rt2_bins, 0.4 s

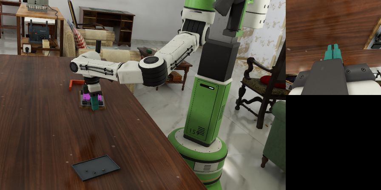R 639 -286 81, -13 10 -99, -54 -84 -1, 6. Base. Camera 1533 517 629, -79 -49 -36, -56 81 13

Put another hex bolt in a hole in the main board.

0 83 71 128 115 106 197 255 128 128 128
